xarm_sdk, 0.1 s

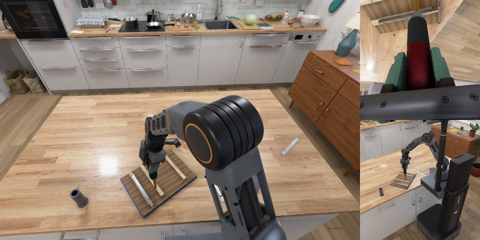R 414 251 230, -15 22 -96, -83 -56 0, 35. Base. Camera 23 160 829, 73 -5 -68, -7 -100 0
arm.set_servo_cartesian([413.8, 250.7, 230.3, 180.0, 15.5, -55.8])
arm.set_gripper_position(313)
base.move(0.0, 0.0, 0.0)

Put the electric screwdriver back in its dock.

arm.set_servo_cartesian([410.7, 280.1, 244.2, 180.3, 15.2, -55.2])
arm.set_gripper_position(0)
